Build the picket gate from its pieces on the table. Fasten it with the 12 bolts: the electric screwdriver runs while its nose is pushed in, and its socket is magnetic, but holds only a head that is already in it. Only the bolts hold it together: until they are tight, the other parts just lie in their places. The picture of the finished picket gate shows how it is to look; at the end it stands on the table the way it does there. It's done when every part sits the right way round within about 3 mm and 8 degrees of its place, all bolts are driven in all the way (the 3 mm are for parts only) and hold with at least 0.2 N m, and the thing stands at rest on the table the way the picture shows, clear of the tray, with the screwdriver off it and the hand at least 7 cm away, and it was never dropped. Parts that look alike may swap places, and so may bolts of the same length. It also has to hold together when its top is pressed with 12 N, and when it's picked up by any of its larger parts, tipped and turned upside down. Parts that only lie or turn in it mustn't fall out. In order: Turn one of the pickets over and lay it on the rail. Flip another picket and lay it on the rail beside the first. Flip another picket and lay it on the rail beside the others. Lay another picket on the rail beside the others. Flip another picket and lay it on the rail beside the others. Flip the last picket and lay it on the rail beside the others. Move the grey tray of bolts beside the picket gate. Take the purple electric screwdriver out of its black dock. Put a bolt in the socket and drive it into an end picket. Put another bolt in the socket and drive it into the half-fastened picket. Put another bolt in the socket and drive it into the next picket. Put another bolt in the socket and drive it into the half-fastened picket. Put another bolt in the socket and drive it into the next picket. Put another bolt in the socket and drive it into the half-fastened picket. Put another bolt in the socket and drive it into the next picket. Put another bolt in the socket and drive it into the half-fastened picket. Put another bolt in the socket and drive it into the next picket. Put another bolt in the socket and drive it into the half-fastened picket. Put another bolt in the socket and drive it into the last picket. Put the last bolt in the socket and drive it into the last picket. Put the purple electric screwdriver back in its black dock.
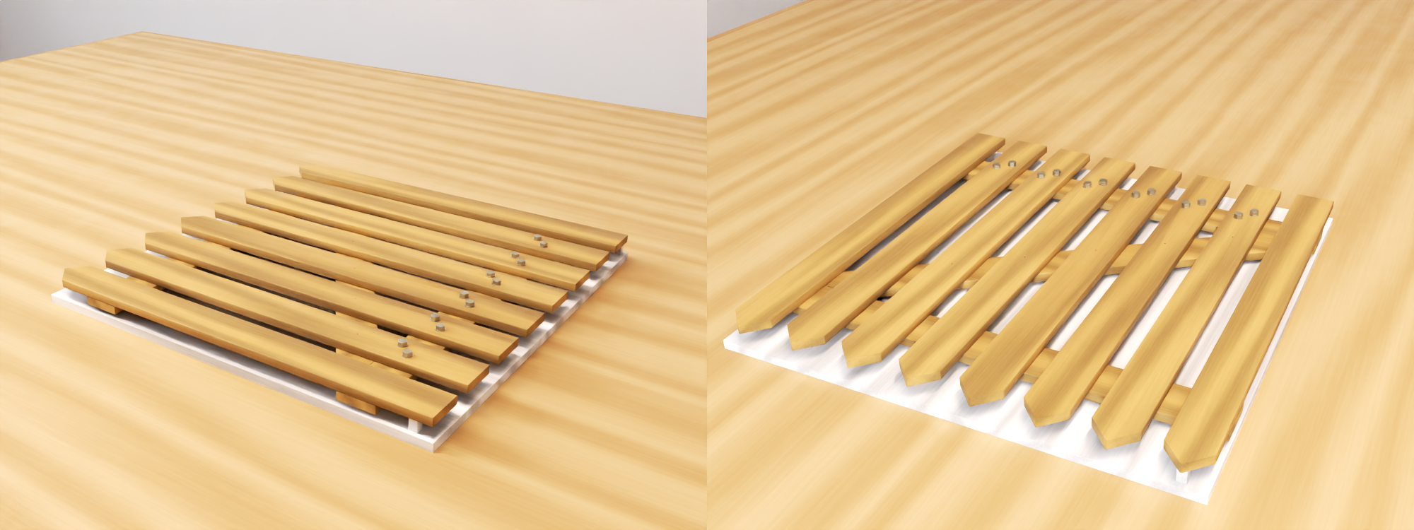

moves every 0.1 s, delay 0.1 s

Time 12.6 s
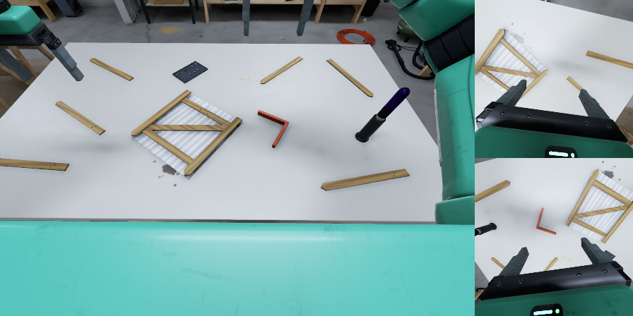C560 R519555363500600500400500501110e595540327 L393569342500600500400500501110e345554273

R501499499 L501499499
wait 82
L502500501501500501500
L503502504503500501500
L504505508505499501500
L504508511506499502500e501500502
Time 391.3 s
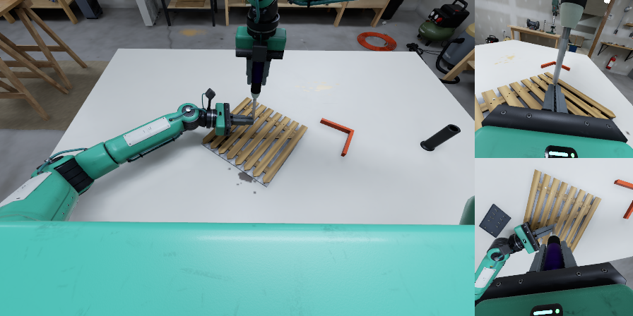C560 R512586361501600500598500482030e592510317 L513625360598516508508500400002e386612298

R500500499501534500500e492490497
R500500499501525500500
R500500499500514500500
R501501499
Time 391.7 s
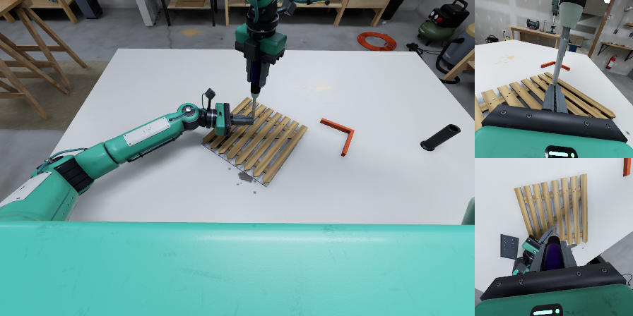C560 R512586361501600500579499438030e590506316 L513625360598517508508500400002e386612298

hold
hold
L501497499
hold
hold
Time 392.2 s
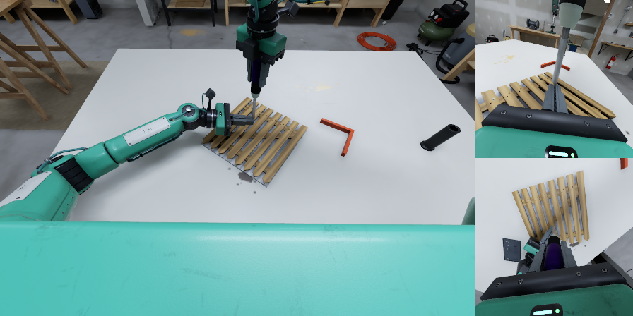C560 R512586361501600500576499435030e590505316 L513625360598517508508500400002e386612298

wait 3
R500500498
hold
R500500497500495500500
R500499497500490500500
R500499497500480500500 L500498499
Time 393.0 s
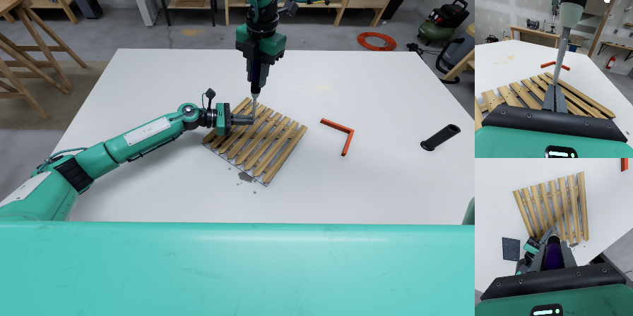C560 R512586361501600500578499438030e590505316 L513625360598517508508500400002e386612298

R500500498500469500500
R501500498500462501500
R501500499500460501500
R501500499500460500500e504512505
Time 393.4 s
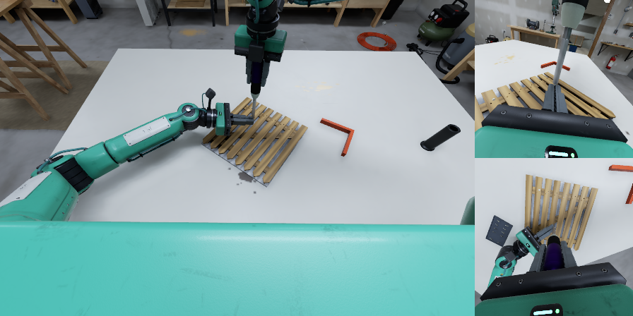C560 R512586360500600501598500478030e592509317 L513625360598517508508500400002e386612298

R501500499500461500500
R501500499500461500500
R501500499500461500500
R501500499500466500500
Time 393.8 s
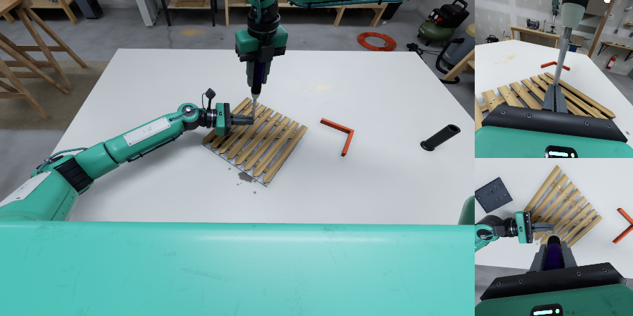C560 R512586360500600500596500528030e594513319 L513625360598517508508500400002e386612298

R500501499500473500500
R500501499500484500500
R500501499500493500500e499501501
R500501499
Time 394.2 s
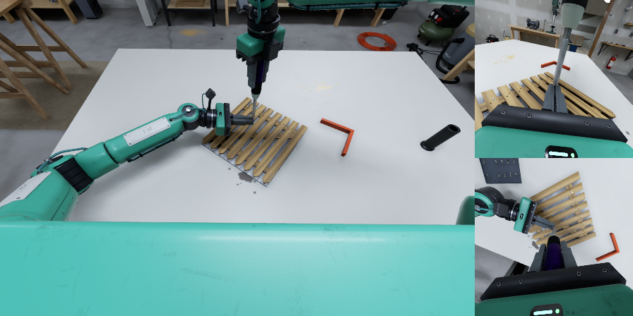C560 R513586360500600500577500564030e595517320 L513625360598517508508500400001e386612298

hold
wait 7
R500500499
R500499499
R500498499
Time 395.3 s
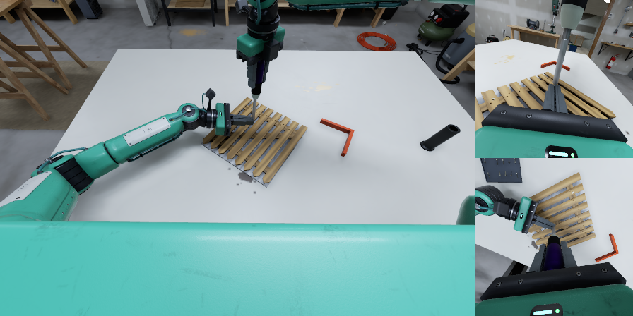C560 R513586360500600500577500564030e595516320 L513625360598517508508500400001e386612298

R500498499
R500498498
R500498498
hold
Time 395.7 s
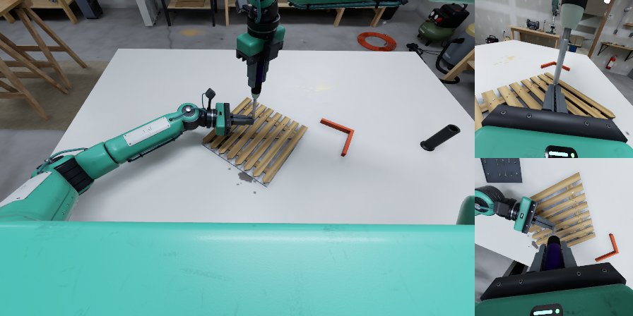C560 R513586360500600500577500564030e595516319 L513625360598516508508500400002e386612298

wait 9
R500497499
hold
hold
hold
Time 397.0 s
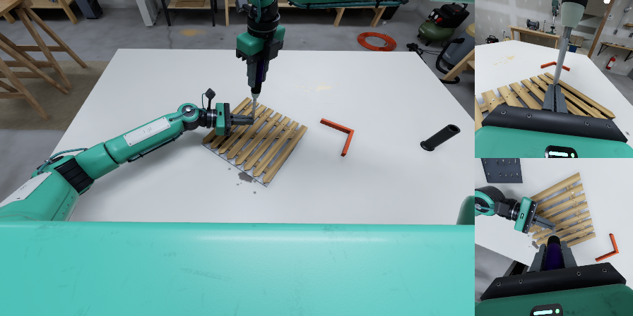C560 R512586360500600500577500564030e595516319 L513625360598516508508500400002e386612298

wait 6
R501499499
R501500499
hold
R500500498
hold
hold
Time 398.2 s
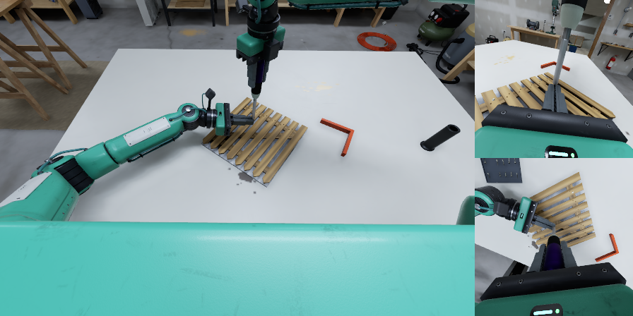C560 R513586360500600500577500564030e595516319 L513625360598516508508500400002e386612298

hold
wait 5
R500499499500504500500
R501499499500509500500
R501499499500520501500
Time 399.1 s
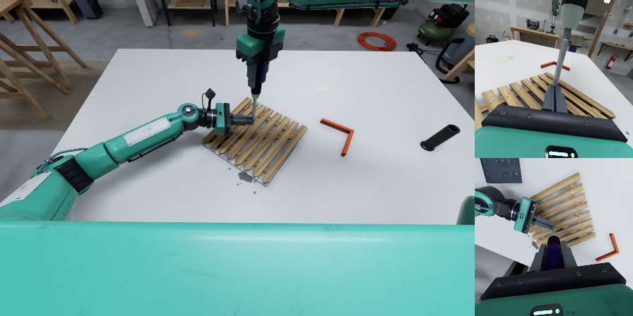C560 R512586360500600500578500562030e595516319 L513625360598517508508500400002e386612298

R501499499500531500500
R501499499500538500500
R500500499500540500500e493490498
R500499499501540500500
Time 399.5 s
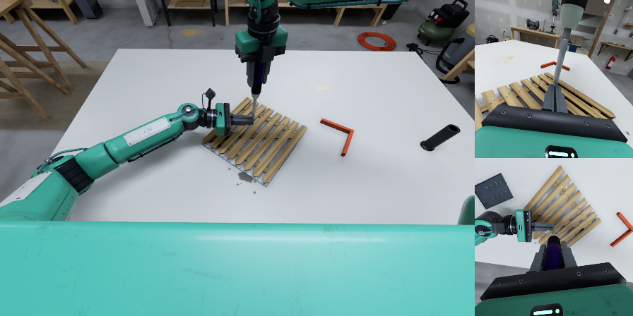C560 R513586360500600500596500527030e594514319 L513625360598516508508500400002e386612298

R500498499501539500500
R500498500501540500500
R500499500500539500500
R500499500501534500500
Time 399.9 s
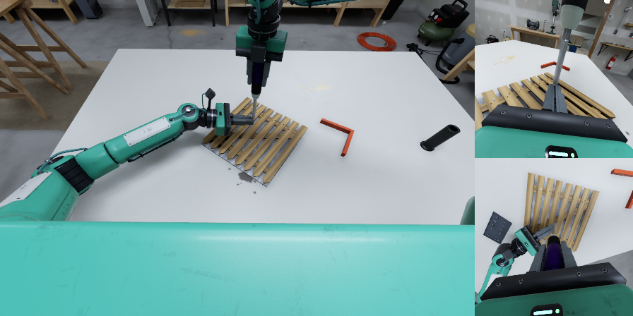C560 R513586360500600500595500469030e592509317 L513625361598516508508500400001e386612298

R500499499501526500500
R500500499501515500500e495495499
hold
hold
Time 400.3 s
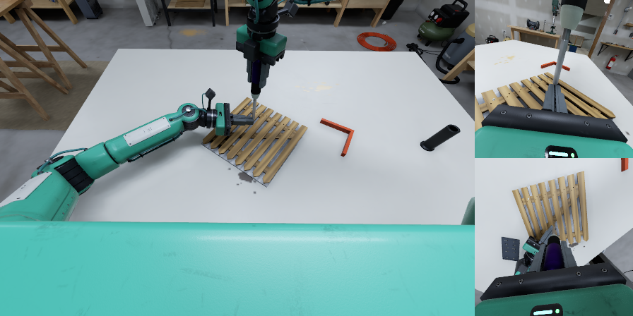C560 R512587361501600500577499436030e590506316 L513625360598516508508500400001e386612298

hold
hold
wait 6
R500499498
R500499498500491500500
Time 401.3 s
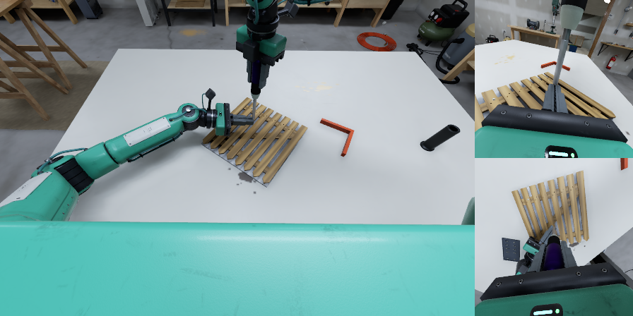C560 R512587361501600500576499435030e590506316 L513625360598517508508500400002e386612298

R500499498500479500500
R500499498500468500500
R501500498500461501500
R501499498500458501500
